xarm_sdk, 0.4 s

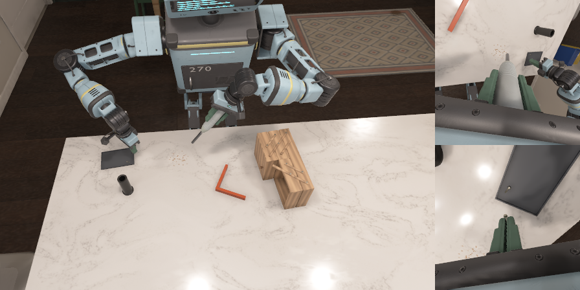R 333 -372 62, 1 9 -100, -74 -67 -7, 2. L 398 -20 302, 1 -55 -84, 0 -84 55, 32. Base. Camera 1159 -60 1166, -60 4 -80, 8 100 -1
right.set_servo_cartesian([332.7, -372.1, 62.4, -175.9, 3.4, -47.4])
right.set_gripper_position(13)
left.set_servo_cartesian([397.8, -19.6, 302.3, 147.0, -0.2, 0.3])
left.set_gripper_position(250)
base.move(0.0, 0.0, 0.0)

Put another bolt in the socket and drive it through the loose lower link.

right.set_servo_cartesian([386.1, -321.4, 78.0, -166.5, 1.7, -11.4])
right.set_gripper_position(1)
left.set_servo_cartesian([397.9, -19.5, 303.1, 146.8, -0.2, 0.3])
left.set_gripper_position(9)
base.move(-0.1, -0.1, 0.0)
